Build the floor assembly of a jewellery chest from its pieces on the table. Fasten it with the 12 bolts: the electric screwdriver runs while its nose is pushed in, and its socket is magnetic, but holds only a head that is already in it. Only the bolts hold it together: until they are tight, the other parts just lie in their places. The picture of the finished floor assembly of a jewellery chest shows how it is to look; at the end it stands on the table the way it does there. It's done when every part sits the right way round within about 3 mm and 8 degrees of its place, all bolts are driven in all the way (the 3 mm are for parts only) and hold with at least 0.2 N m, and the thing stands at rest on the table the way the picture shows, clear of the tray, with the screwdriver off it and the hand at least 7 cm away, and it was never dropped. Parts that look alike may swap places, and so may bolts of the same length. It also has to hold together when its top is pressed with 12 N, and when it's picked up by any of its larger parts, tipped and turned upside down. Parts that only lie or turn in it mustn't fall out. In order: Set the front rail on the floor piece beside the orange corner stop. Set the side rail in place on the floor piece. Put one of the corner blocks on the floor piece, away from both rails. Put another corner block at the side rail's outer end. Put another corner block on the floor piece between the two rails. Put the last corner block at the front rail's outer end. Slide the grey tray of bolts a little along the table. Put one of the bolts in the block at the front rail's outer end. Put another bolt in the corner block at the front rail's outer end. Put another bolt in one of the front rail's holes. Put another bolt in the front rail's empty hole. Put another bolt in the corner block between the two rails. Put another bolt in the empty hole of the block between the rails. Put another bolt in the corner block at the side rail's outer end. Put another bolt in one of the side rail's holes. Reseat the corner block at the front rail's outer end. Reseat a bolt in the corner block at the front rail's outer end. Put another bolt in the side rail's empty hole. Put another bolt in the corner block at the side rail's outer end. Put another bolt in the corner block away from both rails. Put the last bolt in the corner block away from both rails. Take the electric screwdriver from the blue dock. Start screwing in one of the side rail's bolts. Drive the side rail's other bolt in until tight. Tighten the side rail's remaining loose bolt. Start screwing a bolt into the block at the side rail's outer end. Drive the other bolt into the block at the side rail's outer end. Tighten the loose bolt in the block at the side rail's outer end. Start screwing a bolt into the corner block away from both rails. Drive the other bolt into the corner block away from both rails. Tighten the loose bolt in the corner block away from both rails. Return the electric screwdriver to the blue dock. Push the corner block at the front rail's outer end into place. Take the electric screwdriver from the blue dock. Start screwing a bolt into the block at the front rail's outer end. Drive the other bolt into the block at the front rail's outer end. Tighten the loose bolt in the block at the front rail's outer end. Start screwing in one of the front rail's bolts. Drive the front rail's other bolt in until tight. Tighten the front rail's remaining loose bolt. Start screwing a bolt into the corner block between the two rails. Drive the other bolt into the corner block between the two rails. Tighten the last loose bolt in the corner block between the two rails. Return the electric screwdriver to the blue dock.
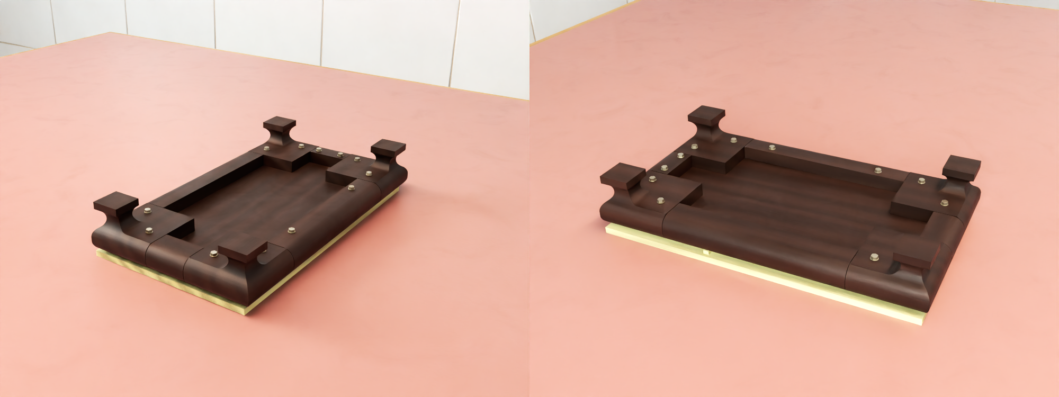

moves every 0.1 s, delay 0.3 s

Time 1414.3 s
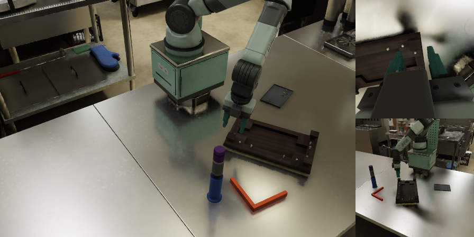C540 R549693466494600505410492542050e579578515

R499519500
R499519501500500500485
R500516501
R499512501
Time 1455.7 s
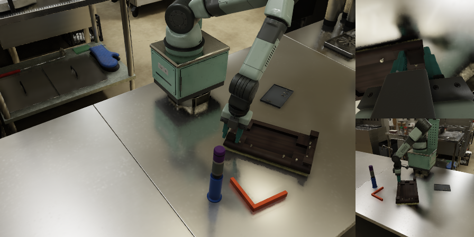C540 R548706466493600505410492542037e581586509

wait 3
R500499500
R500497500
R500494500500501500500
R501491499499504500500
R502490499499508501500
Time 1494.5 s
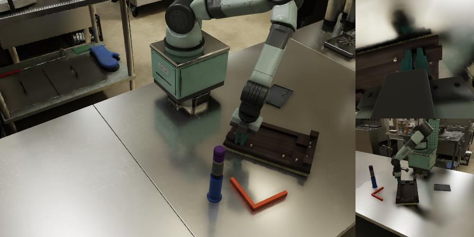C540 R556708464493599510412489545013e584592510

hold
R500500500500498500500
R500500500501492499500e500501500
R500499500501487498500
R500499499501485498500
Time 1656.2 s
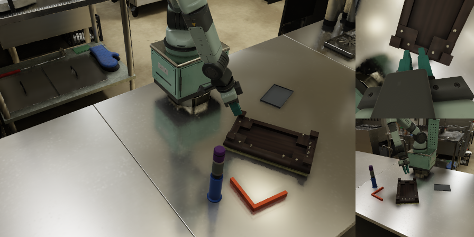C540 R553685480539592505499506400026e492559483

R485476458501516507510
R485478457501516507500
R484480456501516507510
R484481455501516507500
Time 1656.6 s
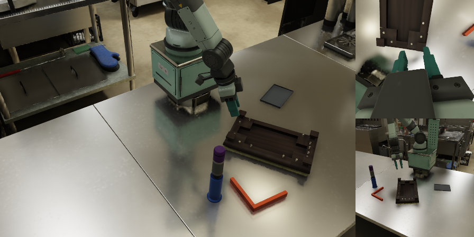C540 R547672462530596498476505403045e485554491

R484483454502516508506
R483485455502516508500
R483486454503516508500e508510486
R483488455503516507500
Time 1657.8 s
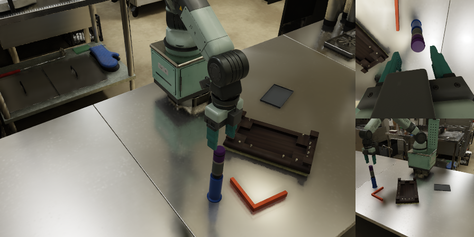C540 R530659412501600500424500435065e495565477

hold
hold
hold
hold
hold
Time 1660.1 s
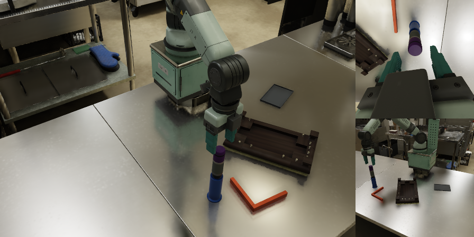C540 R530662412500600499423500436065e495566476

R500524500
R499524500500500500496e498512491
R500523500
R500519500500500500496
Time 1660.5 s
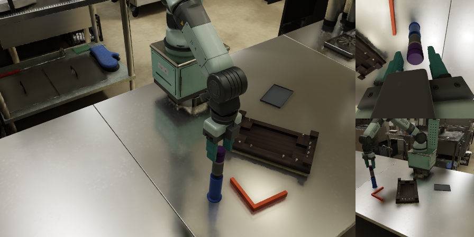C540 R529672412500600500423500436048e496570473

R500516500
R500512499
R500508500
R500504500
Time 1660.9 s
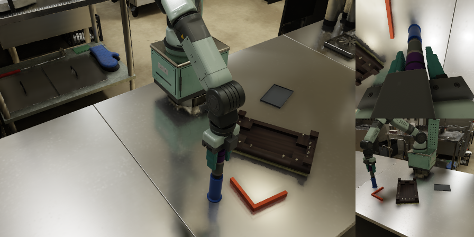C540 R529680412500600500423500436044e496575470

hold
R500500500500500500503
R500499500500500500460
R500499500500500500460
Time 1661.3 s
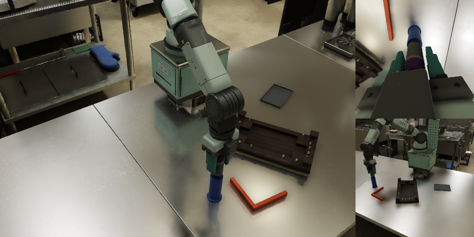C540 R529682412500600500423500436044e496576469

R500500500500500500460
R500500500500500500462
hold
hold
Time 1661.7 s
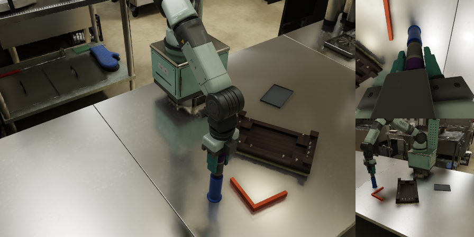C540 R529682412500600500423500436033e496576469

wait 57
R500499500
R500495500
R500489500
R500481500
R500475500
R500471500
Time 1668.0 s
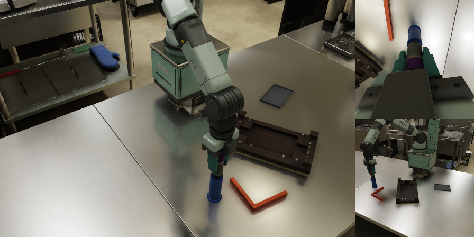C540 R529681412500600500423500436033e496575470

R501470500
R501470499e497489509
R501470500
R502470501
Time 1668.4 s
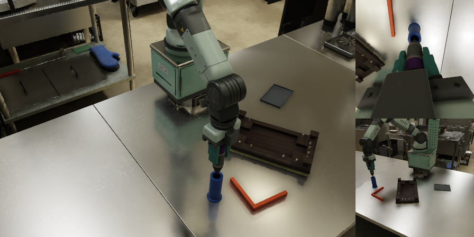C540 R530668412500600500424500436033e496569474

R507473503
R514475506
R525481511500499500500
R535488516
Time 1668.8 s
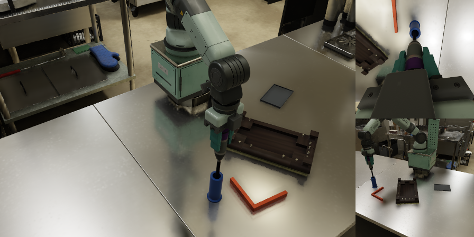C540 R530657412500600500423500436033e495564478

R541493520501499500500
R544497522501498500500e519496502
R547500523
R547501523500499500500
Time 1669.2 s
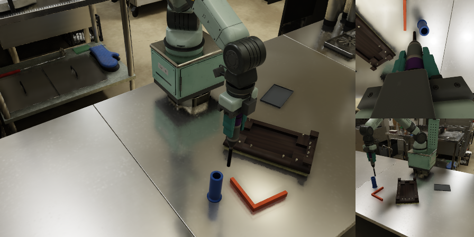C540 R543650418500600500424500435033e502560481

R548502524501498499500
R545503522
R546505523501499500500e525505498
R545505523500498500500
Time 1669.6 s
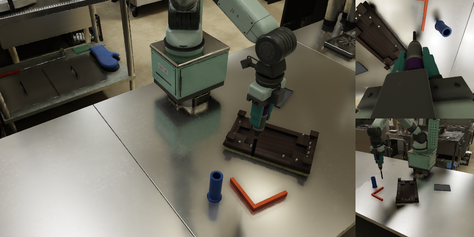C540 R563650429500600501426500433033e513559482

R545505522500498500500
R546507522
R545509522501499500500
R544510521501498499500e528514498
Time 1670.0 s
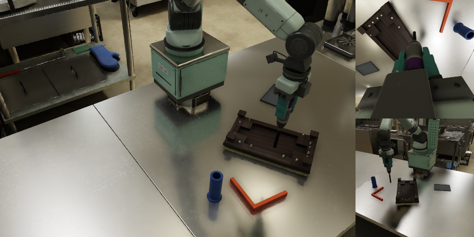C540 R583653439500600501427501431033e524561482

R544512520
R542515520500499500500
R536517518500499500500
R528518514500499500500
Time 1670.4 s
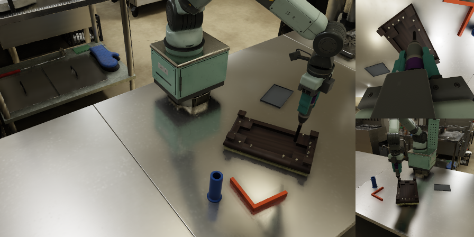C540 R605658450500600503429502430033e538567482

R519514509
R510510505
R504505502
R501502501
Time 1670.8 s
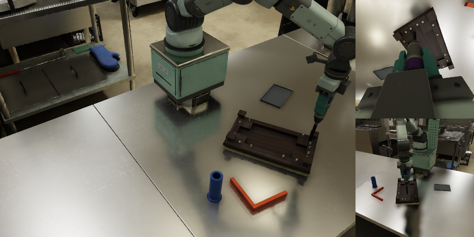C540 R617665456500600503430502429033e549574483

R500499501500499500500
hold
R500499500
hold
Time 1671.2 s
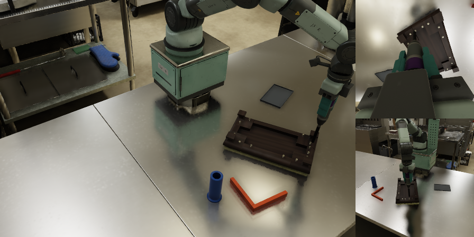C540 R619667457500600503430502429033e550575483

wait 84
R500500500
R499503499
R498506499e499505496
R498508499
R499508500
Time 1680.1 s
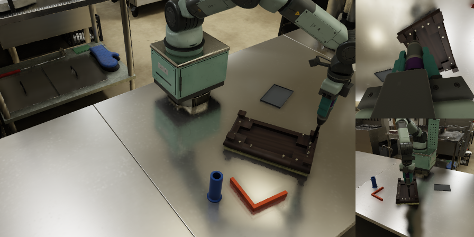C540 R618668457500600503430502428033e550575482

R500507500
R500504500
R500502500499500500500
R500500501
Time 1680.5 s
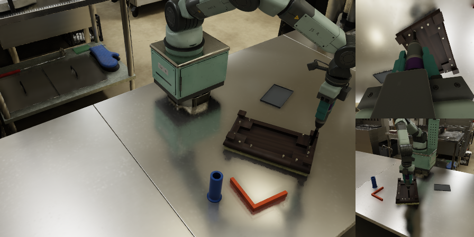C540 R618672457500600503431502428033e550577481

R500499501
R500500501
R500500501499500500500
R500500501
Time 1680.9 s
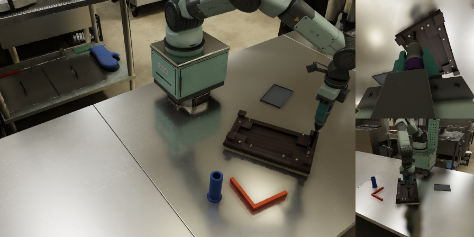C540 R618672457500600502431501428033e550577481

hold
R500500501
hold
R500501501499500500500
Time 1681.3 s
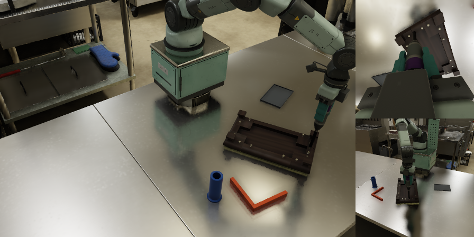C540 R618673457500600501430501428033e550577482

R499502501
R499504501
R499506500
R499506500
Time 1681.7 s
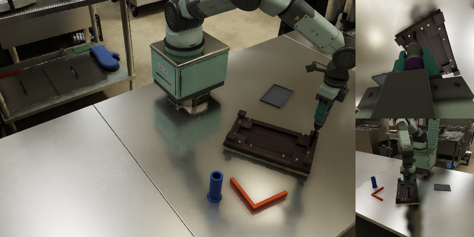C540 R618673458500600500431500428033e550576482

hold
R500505501
hold
hold
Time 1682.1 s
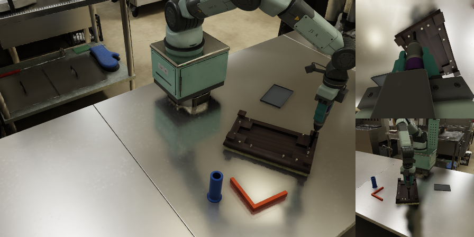C540 R618674458500600500431500428033e550576482

R499504500
hold
hold
hold
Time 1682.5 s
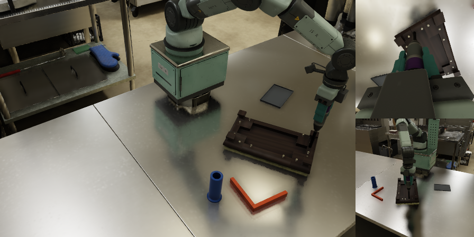C540 R618674458500600500431500428033e550576482

hold
R500505500
hold
hold
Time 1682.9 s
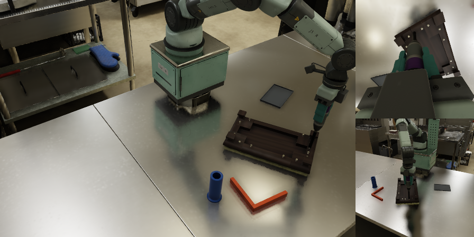C540 R618674458500600500431500428033e550577482

hold
hold
hold
hold
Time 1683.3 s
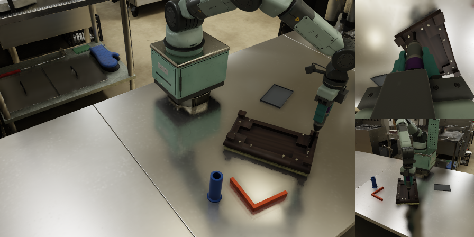C540 R618674458500600500431500428033e551577482

hold
R499502500500499500500
R499500500500497500500
R500495500500496500500
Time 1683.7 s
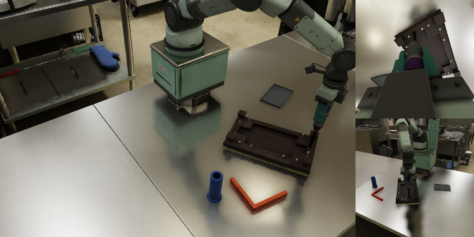C540 R618674458500600500431500428033e551577482

R500489499
R500484498
R499484495500501500500
R497488490501502500500
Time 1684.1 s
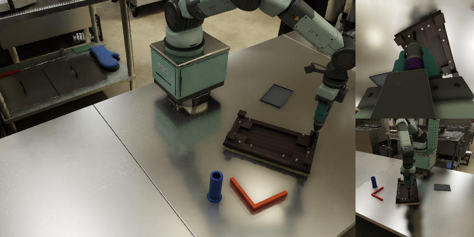C540 R618672458500600500434500425033e550576482

R494490485502503502500
R492494485502503503500
R493497488502502503500
R496498493
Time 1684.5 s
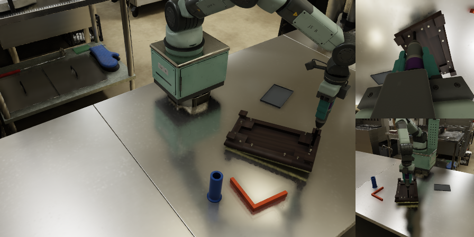C540 R617669455502600501432502427033e547575481

hold
R499497501
hold
hold
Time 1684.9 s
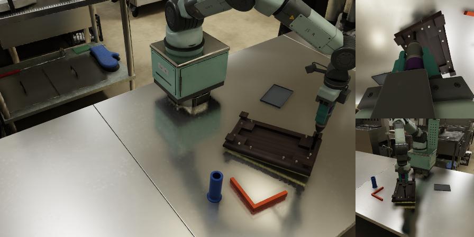C540 R615668450502600501430503428033e546576480

hold
R498498501
R498500501
R499502501501500503500
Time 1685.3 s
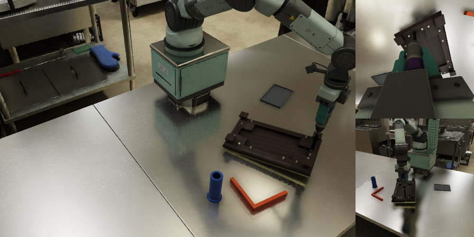C540 R615668450502600501430503428033e546576480

R499504502500500503500
R499504502
R498504502500500502500
R498505502
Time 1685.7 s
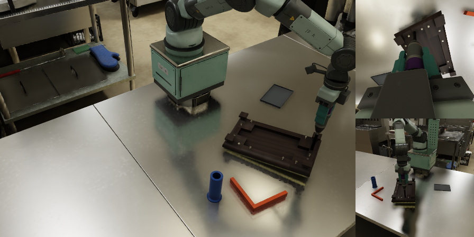C540 R615670450502600501430502428033e547576480

R499505502
R498503501
R498502501
R498502501
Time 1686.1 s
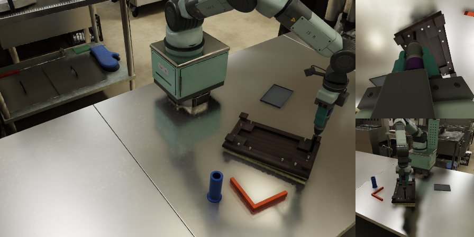C540 R615673451501600500430501428033e548577480

R499502501
R499502501
R499502501500500501500
hold
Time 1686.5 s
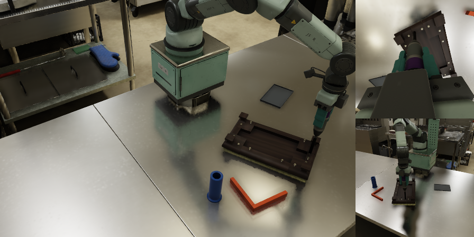C540 R615674451501600500430500428033e549578480

hold
R498503501
hold
hold
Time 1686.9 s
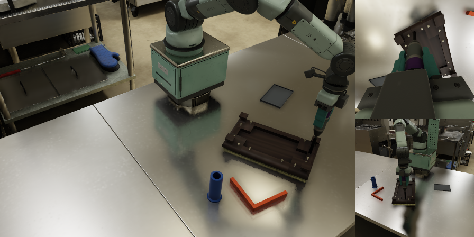C540 R615674451500600500430500428033e549578480

hold
R498503502500497501500
R498501502500495501500e497502497
R498494501
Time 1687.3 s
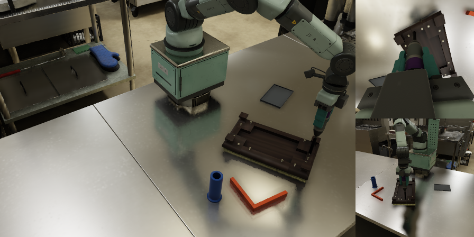C540 R615674451501600500430500428033e549578480

R498488500
R499489499
R500494499
hold
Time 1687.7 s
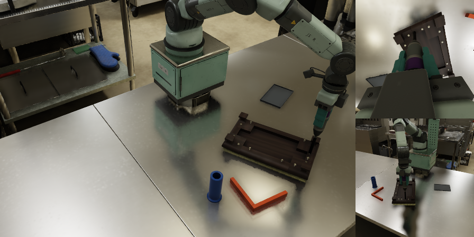C540 R615672451500600500433500425033e547577479

hold
hold
R500498500
R500499500
